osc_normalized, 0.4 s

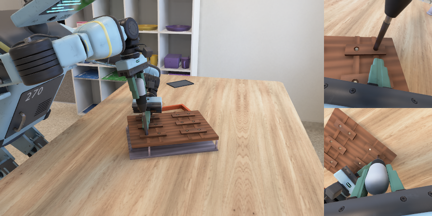R 538 -59 980, 21 -2 -98, -25 -97 -3, 36. L 540 -15 835, 16 -82 -55, -98 -18 -3, 0. Base. Camera 837 -895 1286, -24 90 -38, 97 25 -1

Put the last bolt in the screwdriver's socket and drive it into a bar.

[0.003, -0.008, 0.001, 0.012, -0.001, 0.002, 1.00, 0.000, 0.000, 0.000, 0.000, 0.000, 0.000, 1.00, 0.000, 0.000, 0.000]
